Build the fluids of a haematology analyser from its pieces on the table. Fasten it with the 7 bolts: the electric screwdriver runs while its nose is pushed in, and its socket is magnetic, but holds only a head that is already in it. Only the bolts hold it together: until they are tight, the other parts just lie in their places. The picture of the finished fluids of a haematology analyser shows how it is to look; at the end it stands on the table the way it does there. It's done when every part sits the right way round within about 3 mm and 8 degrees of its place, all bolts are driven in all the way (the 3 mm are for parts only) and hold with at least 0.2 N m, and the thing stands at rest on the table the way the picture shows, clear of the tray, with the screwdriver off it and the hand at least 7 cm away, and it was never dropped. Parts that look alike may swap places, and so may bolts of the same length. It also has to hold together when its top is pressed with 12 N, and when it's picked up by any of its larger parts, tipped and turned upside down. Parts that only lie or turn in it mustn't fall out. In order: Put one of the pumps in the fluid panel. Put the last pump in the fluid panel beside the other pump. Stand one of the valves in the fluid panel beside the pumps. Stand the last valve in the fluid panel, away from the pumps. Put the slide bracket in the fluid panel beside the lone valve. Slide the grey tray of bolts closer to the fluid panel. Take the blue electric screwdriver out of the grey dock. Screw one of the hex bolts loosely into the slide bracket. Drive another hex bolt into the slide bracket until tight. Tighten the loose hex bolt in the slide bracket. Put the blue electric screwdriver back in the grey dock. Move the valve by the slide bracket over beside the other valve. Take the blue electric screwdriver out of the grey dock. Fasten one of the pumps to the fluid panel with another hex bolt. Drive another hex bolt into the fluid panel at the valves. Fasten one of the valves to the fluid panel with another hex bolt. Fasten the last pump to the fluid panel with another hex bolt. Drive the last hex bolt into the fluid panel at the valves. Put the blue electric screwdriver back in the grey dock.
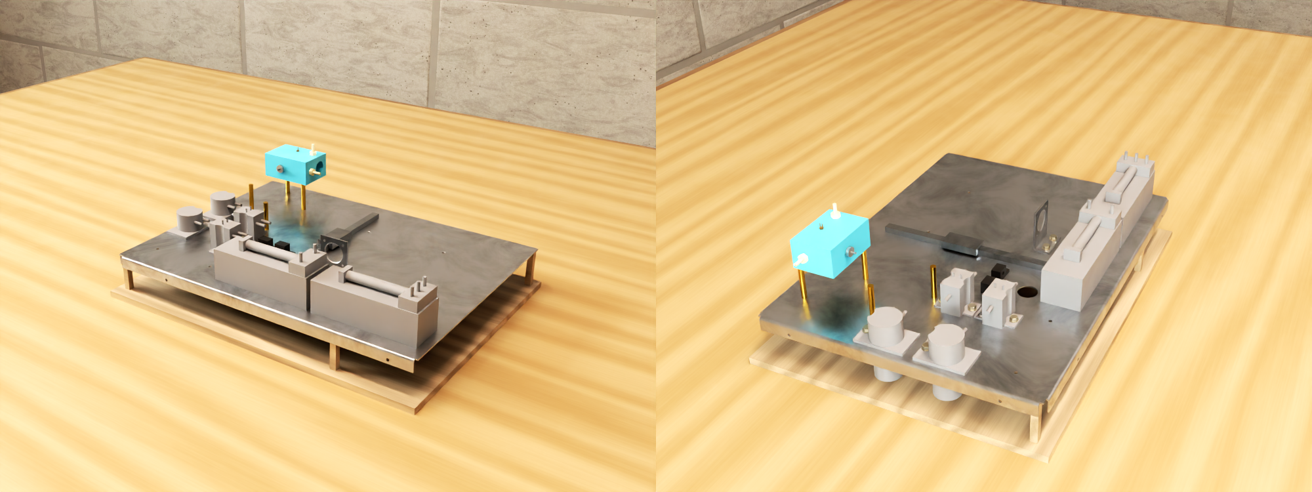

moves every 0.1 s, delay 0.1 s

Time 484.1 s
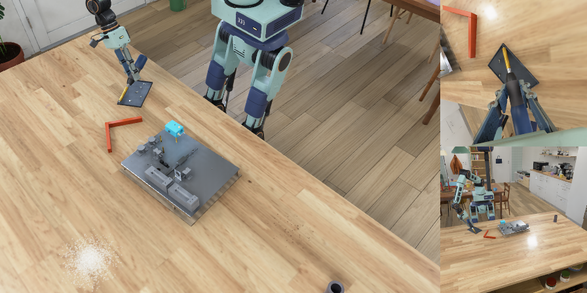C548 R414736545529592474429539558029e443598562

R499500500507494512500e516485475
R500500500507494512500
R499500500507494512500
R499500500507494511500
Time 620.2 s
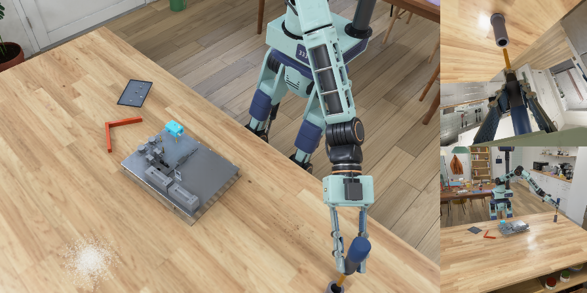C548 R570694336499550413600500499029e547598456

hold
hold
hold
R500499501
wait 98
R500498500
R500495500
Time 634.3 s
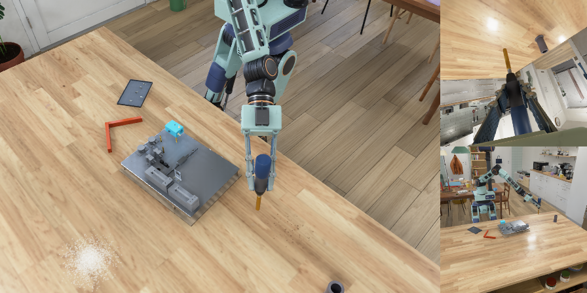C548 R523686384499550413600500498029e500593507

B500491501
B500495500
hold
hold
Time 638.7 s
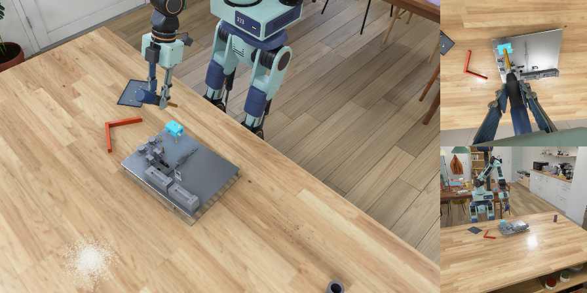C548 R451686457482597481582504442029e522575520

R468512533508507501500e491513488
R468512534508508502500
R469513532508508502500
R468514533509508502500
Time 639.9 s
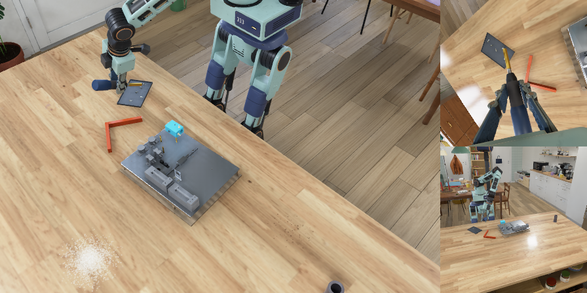C548 R410709500473592528553539425029e504603502

R474527530510509506500
R476530527510508507500
R480530521508507507500
R488529514505505505500
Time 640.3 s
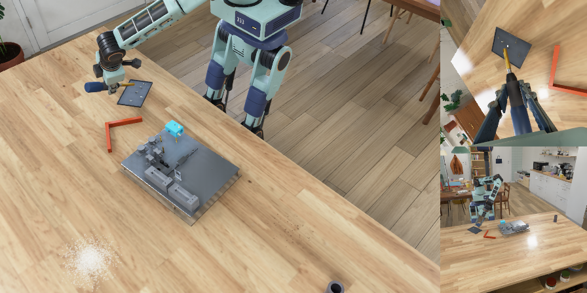C548 R400722511470584545539554426029e497623498

R494526507503503503500
R498518502
R499511501e499511499
R500504500
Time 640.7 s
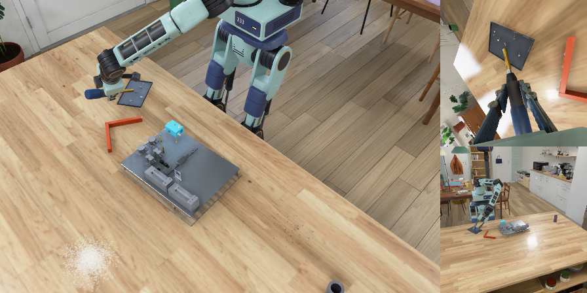C548 R398731513469582548536557426029e495632497

hold
hold
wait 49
R501502500
R502505502500499500500
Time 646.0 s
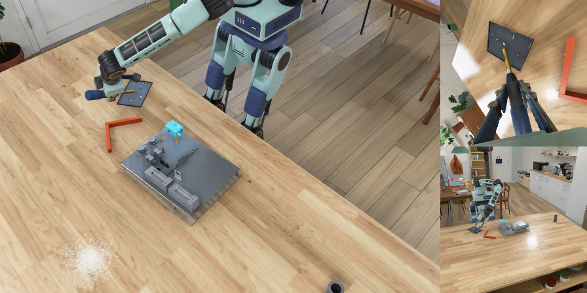C548 R398732513469582548536557426029e495632497

R503507503
R504507503500499500500
R504505504
R504502505
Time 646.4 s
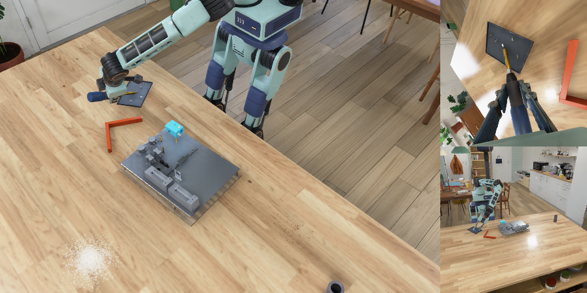C548 R399735515469582548537557427029e496633497

R504500504
R505499503
R508500505
R510500506
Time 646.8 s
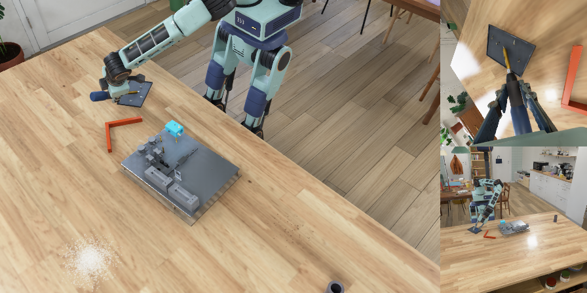C548 R401735517469582548537557427029e498631496

R512500507
R512500509
R513500509
R513501509
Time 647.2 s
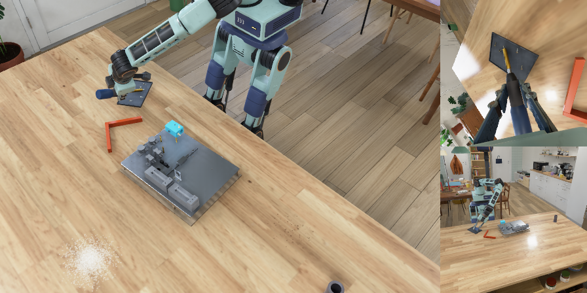C548 R406735520469582548538557427029e502629496

R512501506500498500500
R511500503499495500500
R510499504499494501500
R509499507500494501500
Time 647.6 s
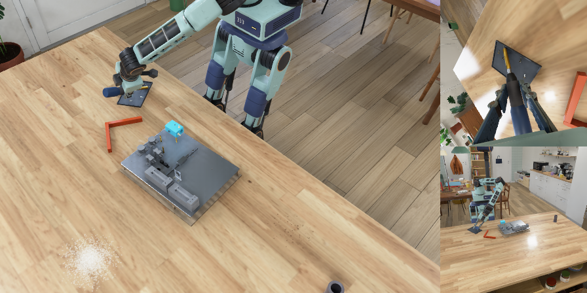C548 R412735523467582546541557429029e506625495

R505500508
R502501509
R500501508500501499500e498502500
R500501505500501499500
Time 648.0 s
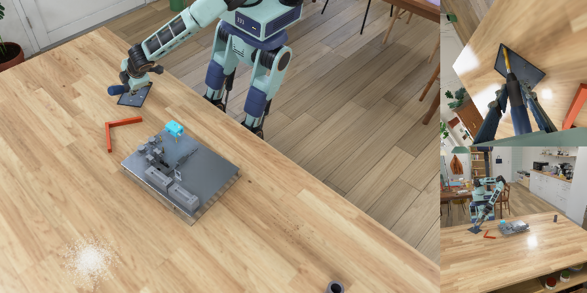C548 R413735526465582546544558431029e507624495

hold
R502500500500499501500
R503500500500497501500
R503500500500497500500
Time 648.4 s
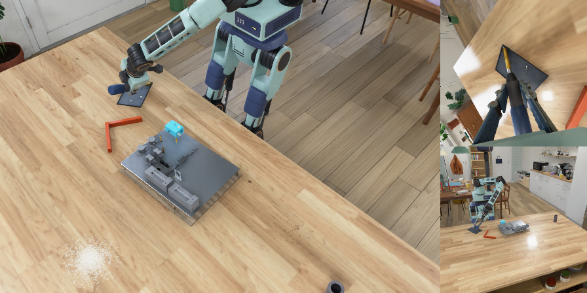C548 R414736527465581546545558432029e509624495

R504500500499497500500
R504500499499496500500
R504501499500496500500
R504501500500497500500
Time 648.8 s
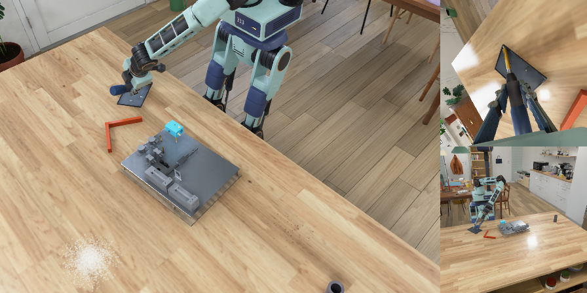C548 R415735526462582543549558435029e510622495

R504500500500497500500
R504500499500497500500
R504500500500497500500
R505500500500497499500
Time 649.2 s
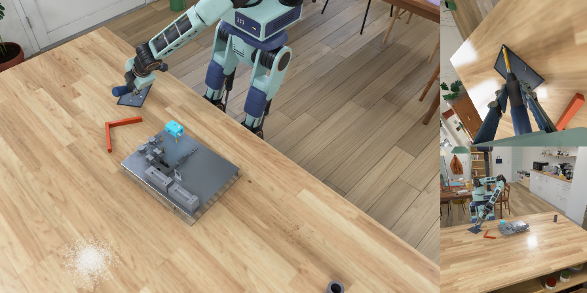C548 R416736526459581542552558438029e512621496

R505500500499497499500
R504500500499497499500
R504501501498497496500
R502501502497497493500
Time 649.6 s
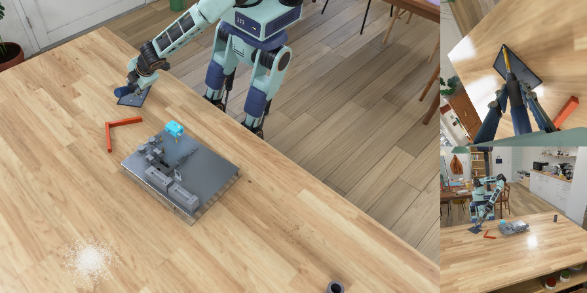C548 R417735525457582538557557441029e512618496

R501501503495496489500
R502501503494495487500
R502501503493495487500
R501501503493495487500
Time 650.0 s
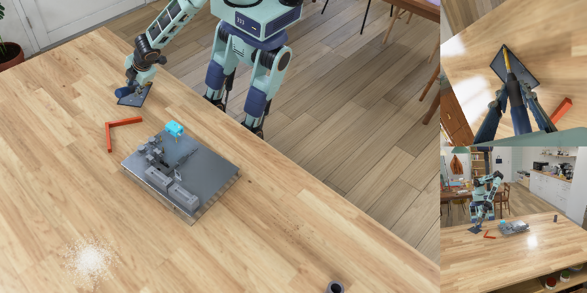C548 R417736525467590529569544443029e496605504

R501501502493495486500
R501500502493494486500
R502500502492494487500
R502500502493494487500
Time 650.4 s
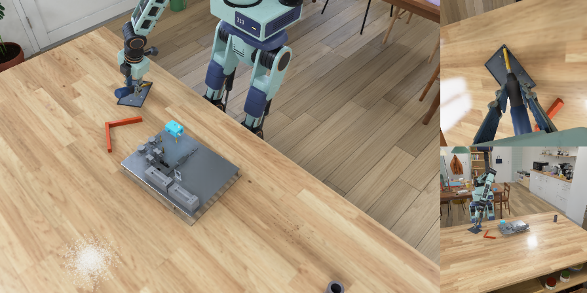C548 R417736525482597518581525447029e479595516

R502500502493494487500
R502500502493495487500
R501500502493495487500
R501500502493494487500
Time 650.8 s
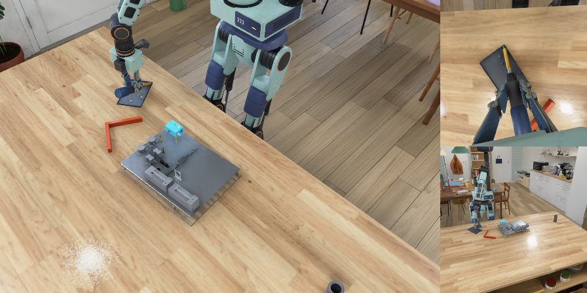C548 R417736525499600508589505454029e466593528

R502500502493494487500
R501500500492494487500
R501500500492494487500
R501500500492494487500
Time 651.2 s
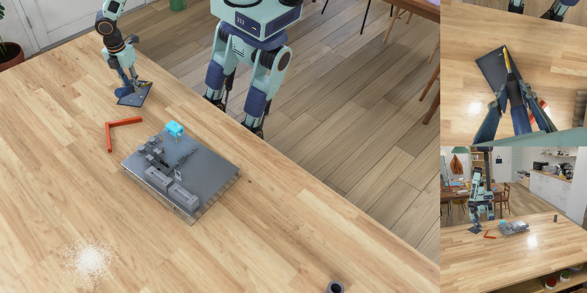C548 R417736526518598500592484464029e455597537

R501500500492495488500
R501500500493495488500e481518513
R501500499493494487500
R501500499493494487500
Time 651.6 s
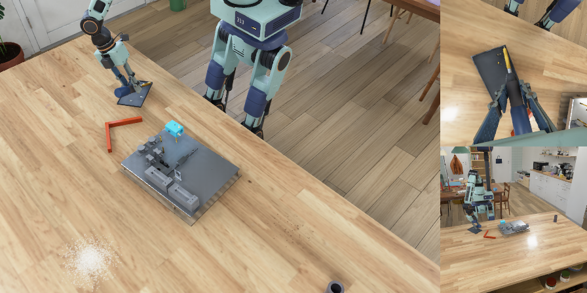C548 R417736526536593494590464475029e447605543

R501499500492495488500
R501499500492495488500
R501499499494496490500
R500500499496497493500
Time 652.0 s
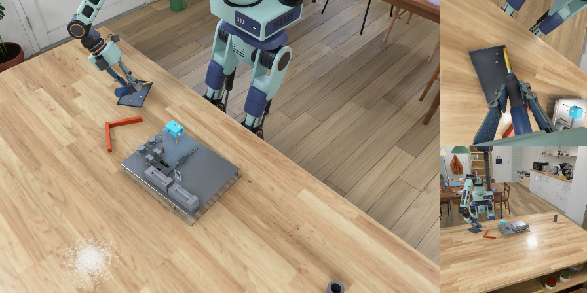C548 R417735526553584490583446488029e440616548

R499498499497499496500
R498495499
R496489500499504500500
R494483501500507500500
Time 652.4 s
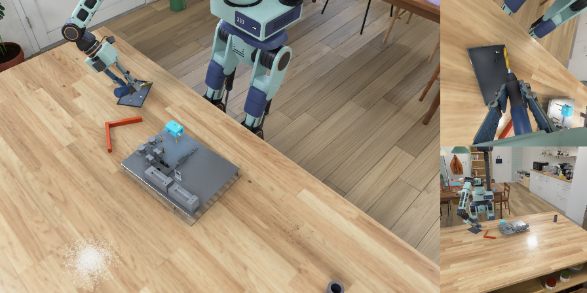C548 R416734525557581488581442490029e439617550

R493484503500507500500
R495488502500505500500
R497493501500503500500
hold
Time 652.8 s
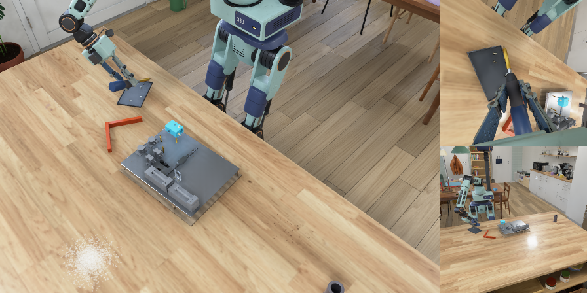C548 R414728526556581483580442483029e439613552

hold
hold
hold
hold
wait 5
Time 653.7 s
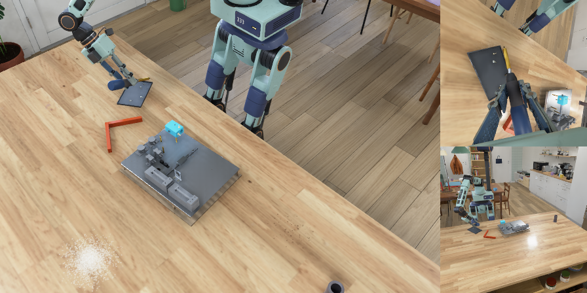C548 R414728526556581483579442482029e439613552

hold
hold
hold
hold
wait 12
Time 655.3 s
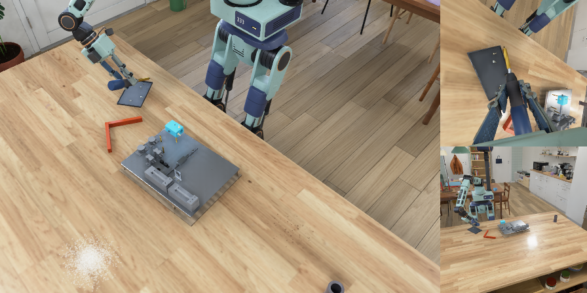C548 R414728526556581483579442482029e439613552

hold
hold
hold
hold
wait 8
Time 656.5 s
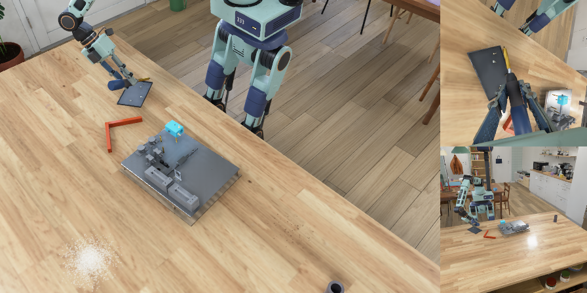C548 R414728526556581483579442482029e439613552

hold
hold
hold
hold
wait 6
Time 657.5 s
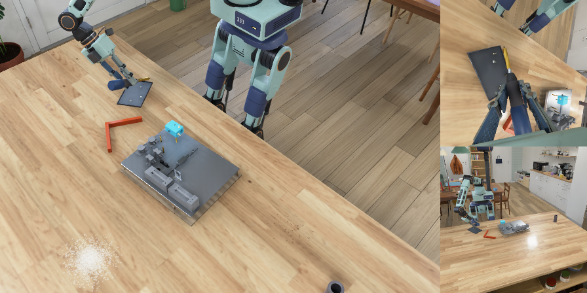C548 R414728526556581483579442482029e439613552

hold
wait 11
R501498499499500500500
R501496496498499500500
R503491491496497500500
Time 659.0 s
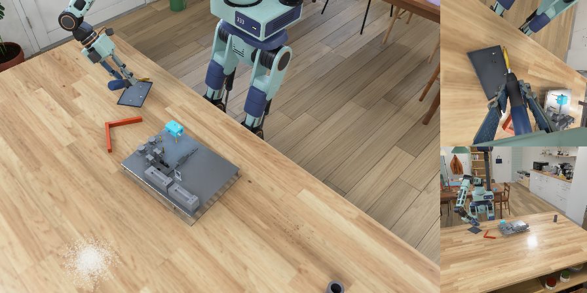C548 R414728526556581482579442483029e439613552

R505485484493495500500
R508480477490493500500
R510476470486491500500
R511474464484489500500
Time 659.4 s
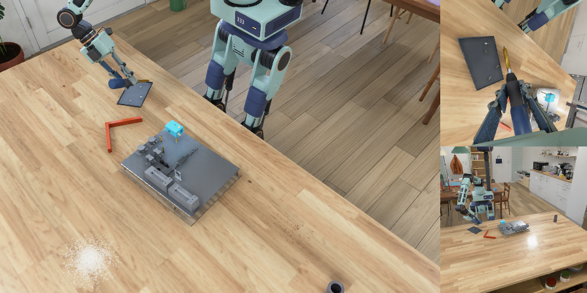C548 R417720515558578476581441501029e441608553

R512473463483489501500
R513474462482489501500
R514475462481489502500
R515477460480489502500e504494497
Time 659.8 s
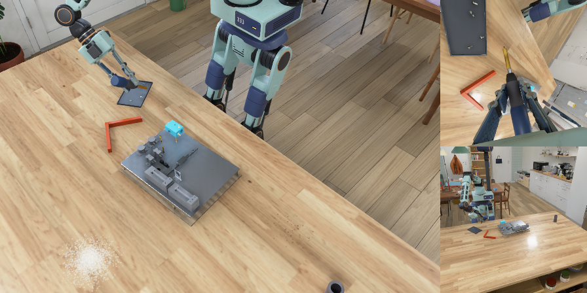C548 R423709499561572467579447530029e442604553

R514478458480489503500
R514479456480489503500
R513481458480490504500
R514483458480490504500
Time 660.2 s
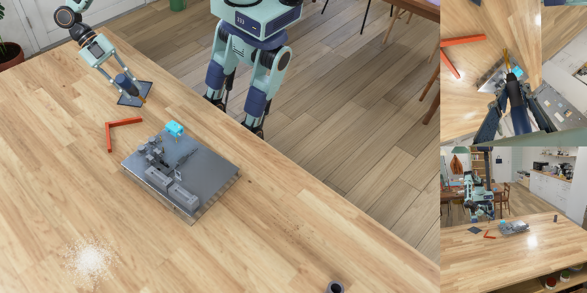C548 R430700480564564457574464557029e443604551

R515483456479490505500
R514486457479491505500
R513490458479492505500
R511499465482494505500
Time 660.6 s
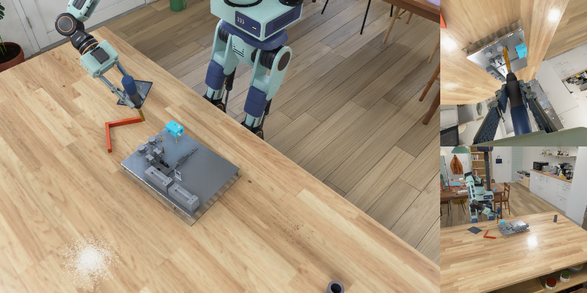C548 R435694464566555449567487573029e443607549

R507513480489497503500
R503521492495499501500
R500522498
R500518500500500500500
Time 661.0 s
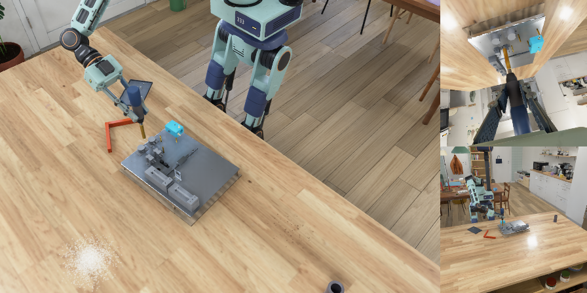C548 R438701455567550445564500577029e440616547

R501513501
R500508501
hold
hold
